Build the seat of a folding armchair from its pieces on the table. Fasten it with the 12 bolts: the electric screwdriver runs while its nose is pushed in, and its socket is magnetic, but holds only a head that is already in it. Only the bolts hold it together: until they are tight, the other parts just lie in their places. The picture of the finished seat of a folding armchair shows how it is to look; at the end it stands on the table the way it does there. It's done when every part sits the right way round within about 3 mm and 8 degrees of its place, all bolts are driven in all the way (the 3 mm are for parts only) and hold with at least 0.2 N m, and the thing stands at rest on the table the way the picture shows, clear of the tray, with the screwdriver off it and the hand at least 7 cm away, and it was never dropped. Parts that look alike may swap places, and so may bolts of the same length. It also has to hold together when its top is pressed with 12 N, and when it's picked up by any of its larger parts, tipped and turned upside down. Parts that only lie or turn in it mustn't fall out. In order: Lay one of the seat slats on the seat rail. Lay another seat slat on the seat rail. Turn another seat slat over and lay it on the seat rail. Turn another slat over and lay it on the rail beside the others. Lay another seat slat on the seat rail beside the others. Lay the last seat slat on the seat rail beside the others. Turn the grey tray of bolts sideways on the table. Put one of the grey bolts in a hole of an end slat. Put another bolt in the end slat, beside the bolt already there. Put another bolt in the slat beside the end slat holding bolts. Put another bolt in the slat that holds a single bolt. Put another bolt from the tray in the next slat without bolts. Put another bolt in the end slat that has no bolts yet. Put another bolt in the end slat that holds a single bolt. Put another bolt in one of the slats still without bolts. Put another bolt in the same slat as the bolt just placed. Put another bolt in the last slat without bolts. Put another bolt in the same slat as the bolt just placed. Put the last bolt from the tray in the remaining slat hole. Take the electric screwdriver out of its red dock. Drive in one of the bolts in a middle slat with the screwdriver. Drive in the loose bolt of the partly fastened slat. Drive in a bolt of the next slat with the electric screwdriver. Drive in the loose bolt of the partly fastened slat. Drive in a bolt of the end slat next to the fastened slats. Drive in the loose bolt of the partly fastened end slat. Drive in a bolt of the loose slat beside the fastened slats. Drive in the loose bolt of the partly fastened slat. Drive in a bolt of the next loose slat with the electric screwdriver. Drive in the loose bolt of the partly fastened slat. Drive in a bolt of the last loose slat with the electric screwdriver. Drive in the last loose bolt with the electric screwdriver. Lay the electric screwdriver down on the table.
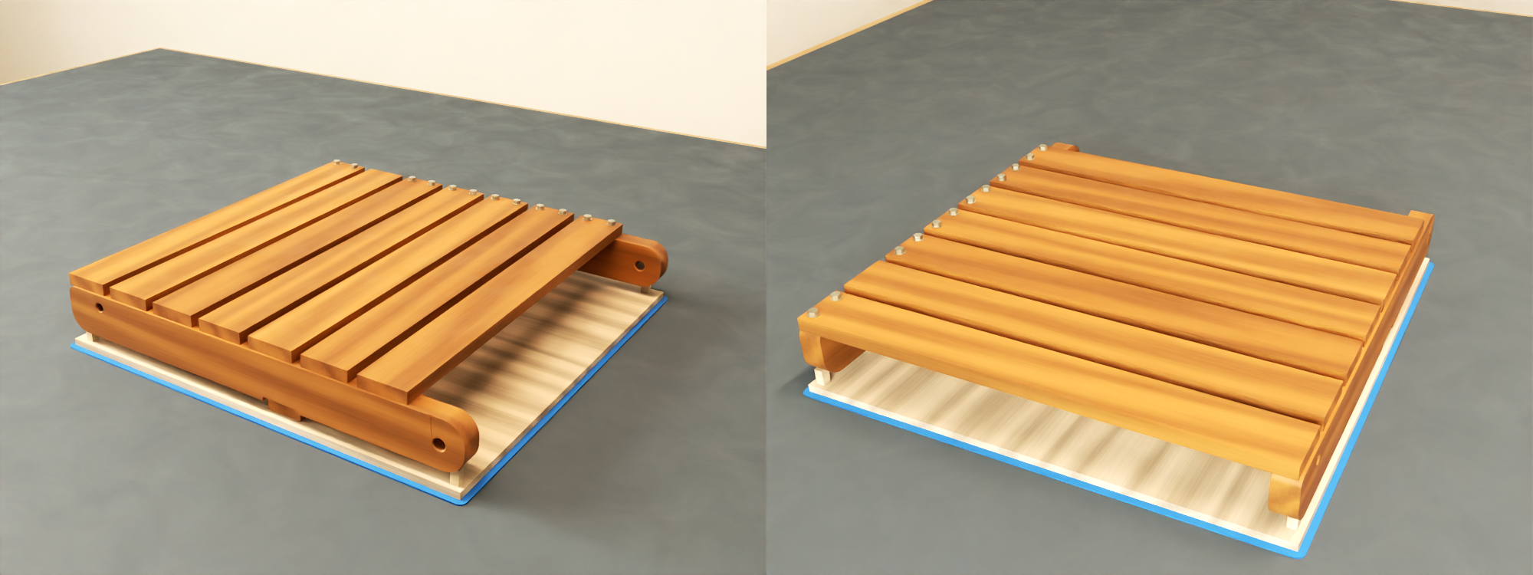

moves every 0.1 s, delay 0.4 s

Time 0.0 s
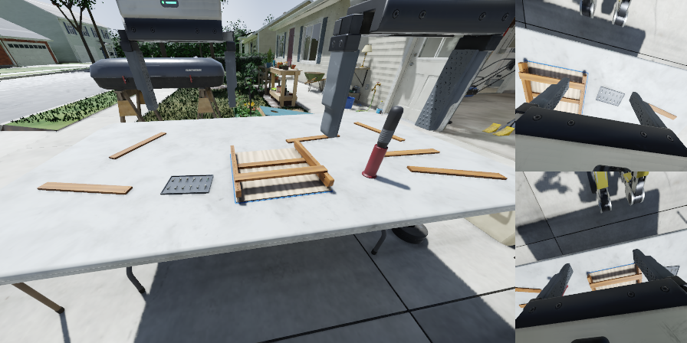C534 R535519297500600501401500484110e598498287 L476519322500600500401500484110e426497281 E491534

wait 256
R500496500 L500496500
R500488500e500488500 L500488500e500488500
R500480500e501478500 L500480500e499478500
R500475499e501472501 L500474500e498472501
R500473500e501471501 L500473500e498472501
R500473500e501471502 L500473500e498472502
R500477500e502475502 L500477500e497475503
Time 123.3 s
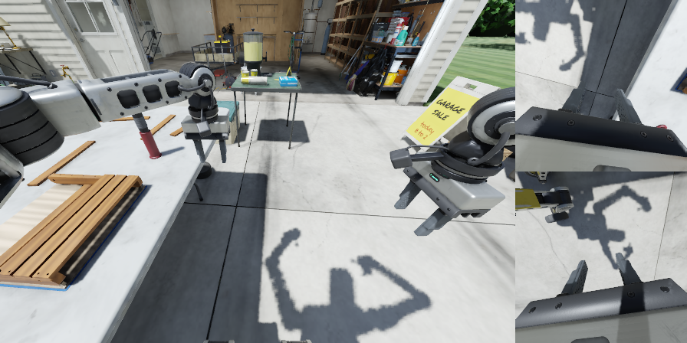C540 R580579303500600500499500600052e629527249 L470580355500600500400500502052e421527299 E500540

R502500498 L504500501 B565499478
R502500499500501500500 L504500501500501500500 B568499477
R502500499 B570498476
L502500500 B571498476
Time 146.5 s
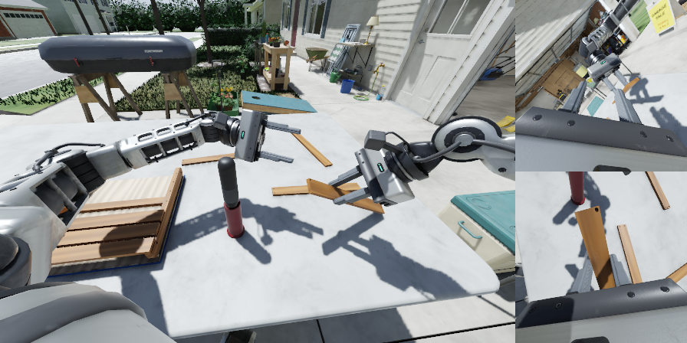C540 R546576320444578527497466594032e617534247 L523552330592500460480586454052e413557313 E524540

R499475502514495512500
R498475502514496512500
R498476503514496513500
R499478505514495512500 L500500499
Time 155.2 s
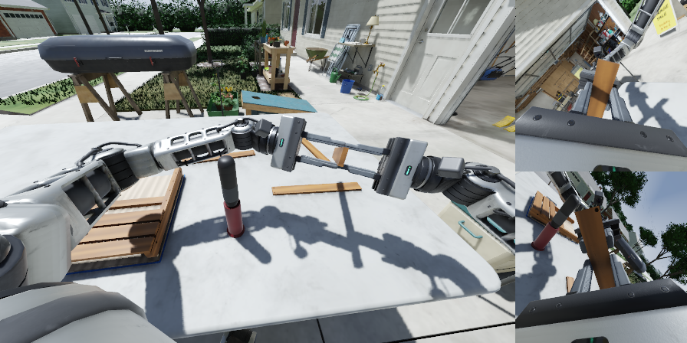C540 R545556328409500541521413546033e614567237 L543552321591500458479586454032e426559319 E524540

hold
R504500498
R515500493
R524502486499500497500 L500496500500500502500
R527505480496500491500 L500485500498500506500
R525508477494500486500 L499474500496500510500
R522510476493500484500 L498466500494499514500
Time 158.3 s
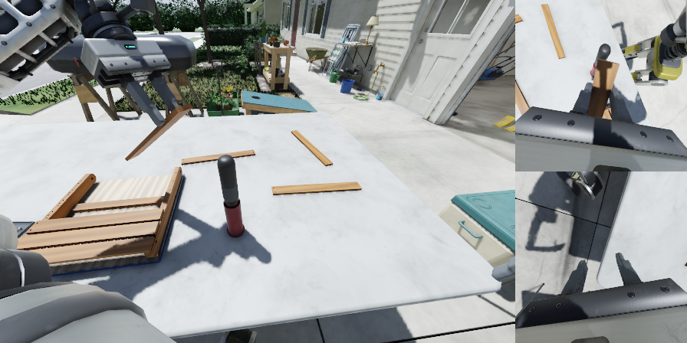C540 R600578269492600504442492581052e627537199 L459537328548583470458492410032e392527297 E524540

L473542499502488514500
L473541499502488514500
L474541499502488514500
L474541499503488514500
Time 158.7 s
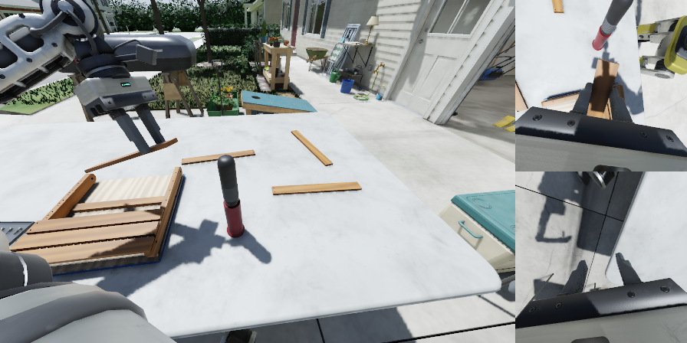C540 R603579265500600500441500581052e627537199 L447554328532592476476483404032e387531290 E524540

L475539499503489513500
L481535499502491510500e497505490
Re500497500 L488530499502494507500
L495526499e499503497
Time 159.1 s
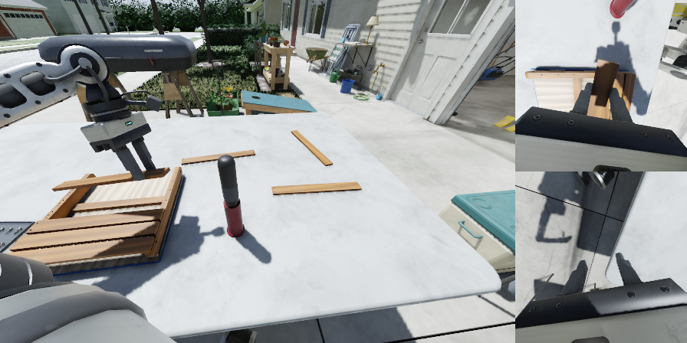C540 R603579265500600500441500581052e627537199 L435572327516597482497483402032e383534282 E524540

Re500496499 L499520499
L500511500e500503501
Re500497500
hold
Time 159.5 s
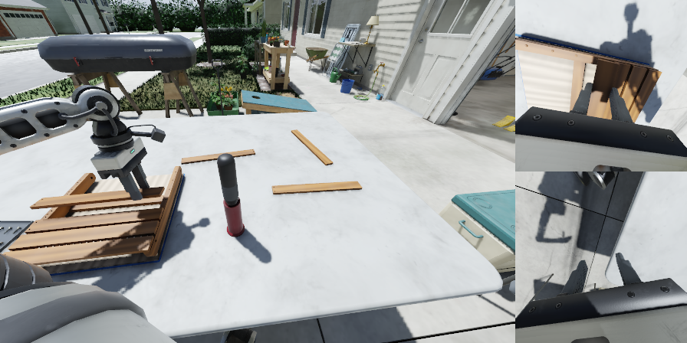C540 R603578265500600500441500581052e627537199 L427587327503599487513487402032e381535277 E524540

L500499500
hold
hold
hold
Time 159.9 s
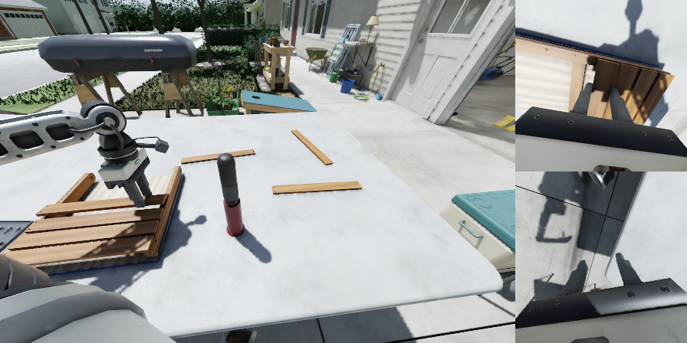C540 R603578265500600500441500581052e627536199 L427592327502599487513487402032e381535277 E524540

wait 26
L500502500e500504501
L499503500
L499503500
L499502500
L500502500
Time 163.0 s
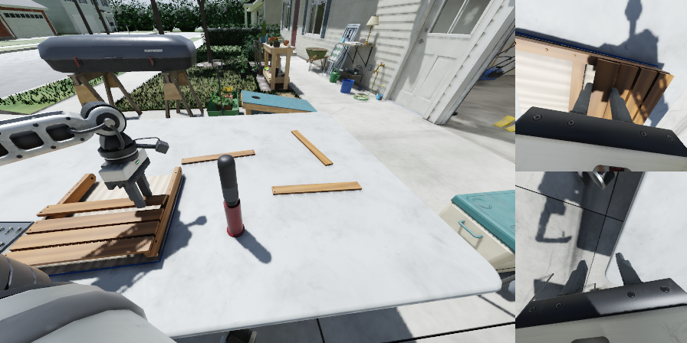C540 R603579265500600500441500581052e627536198 L427592327502599488513487402032e381535277 E524540

L500502500
L500502500
L500502500
hold
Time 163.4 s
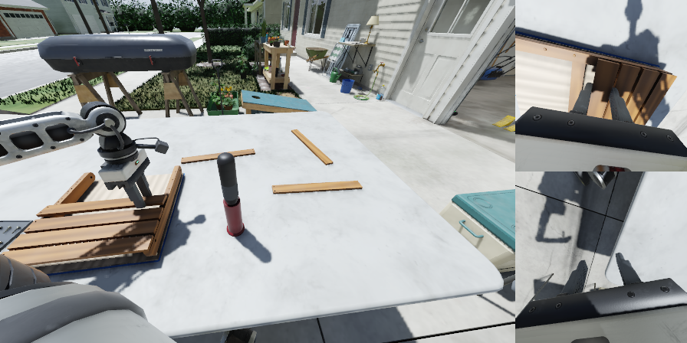C540 R603577265500600500441500581052e627536199 L426593327502599488513487402032e381535277 E524540

L500501500
hold
hold
hold
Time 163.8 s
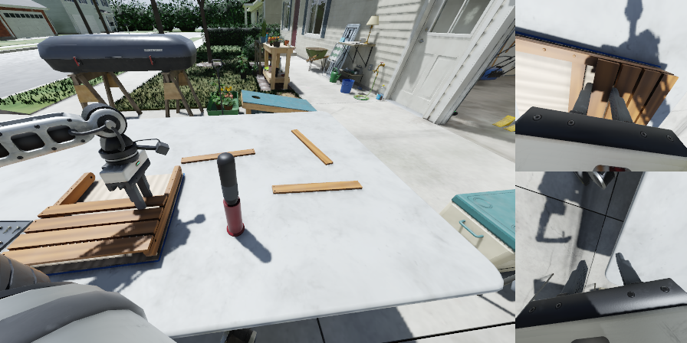C540 R603578265500600500441500581052e627536199 L426593327502599488513487402032e381535277 E524540

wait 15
L500501500500500500514
L500501500500500500511
hold
L500500500
L500499500
L500490500
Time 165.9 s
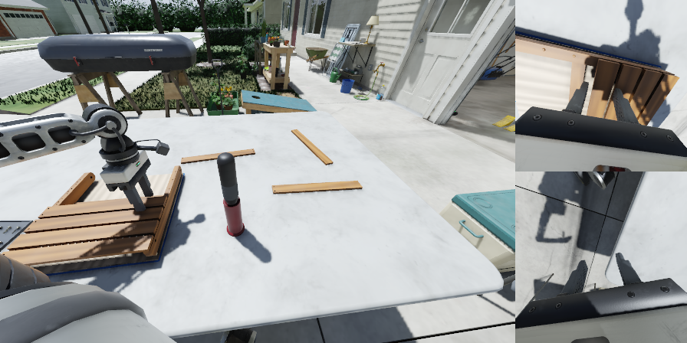C540 R603578265500600500441500581052e627536199 L426594327502599488513487402047e381535277 E524540

L500481500
L500478500
L500481500
L500488500
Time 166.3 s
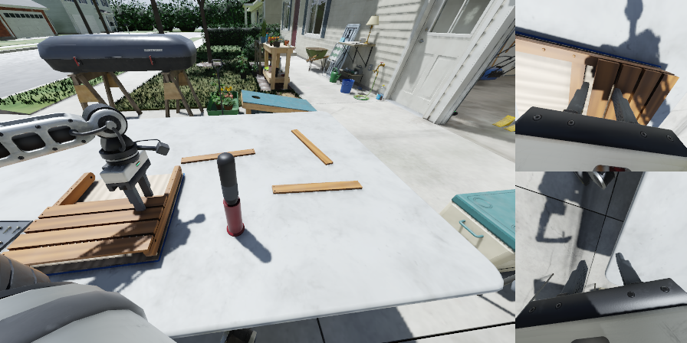C540 R603578265500600500441500581052e627536199 L426593327502599487513487402043e381535277 E524540

hold
hold
hold
hold
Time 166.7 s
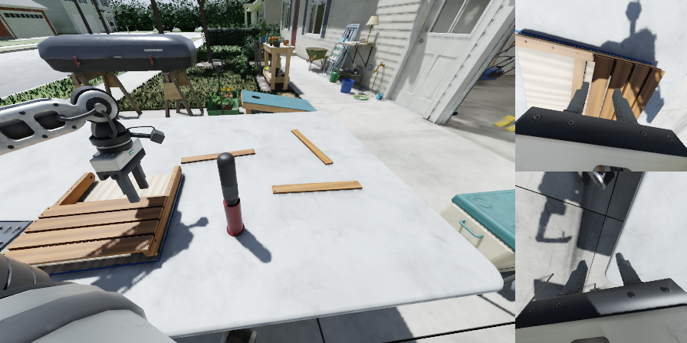C540 R603578265500600500441500581052e627536199 L426585327502599488513487402043e381535277 E524540

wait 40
L500499502500497500509
L502499505500492501500
L503498509500488502500
L504497513500484502500
L504496514500482502500
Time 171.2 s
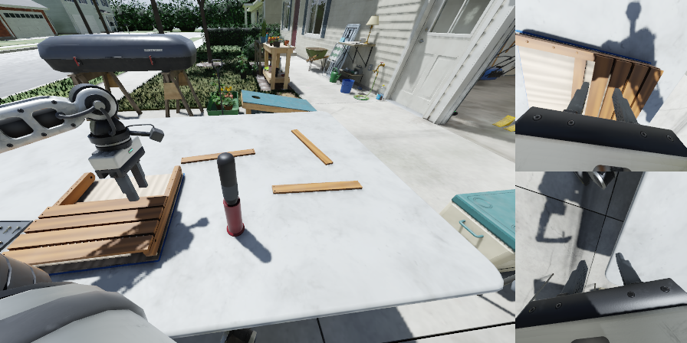C540 R603578265500600500441500581052e627536199 L426584327502599487513487402043e381535277 E524540

L504496514500481502500
L504496515501481503500
L505496515501481503500
L505496515501481502500
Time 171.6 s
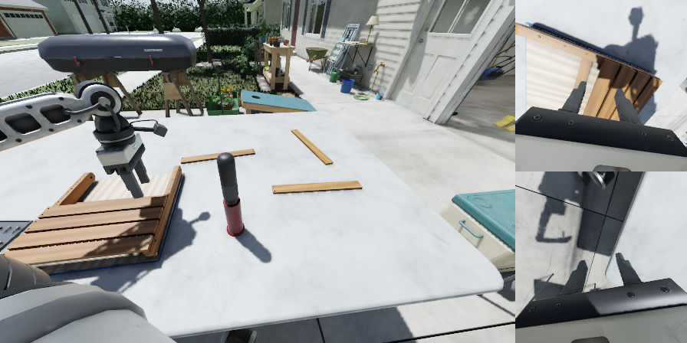C540 R603578265500600500441500581052e627536199 L427583330502599488529488405052e382534280 E524540

L505496515501481502500
L504496515501481502500
L504496515500481502500
L504496515500481502500
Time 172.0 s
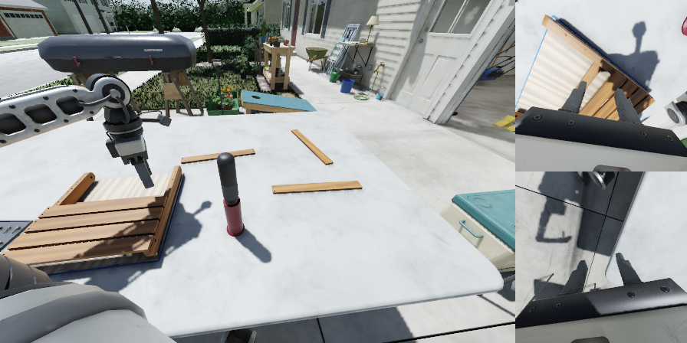C540 R603578265500600500441500581052e627536199 L429582336502599489555490417052e385534286 E524540

L505497515501481502500
L505497515501481502500
L504496515501481502500
L504496515501481502500
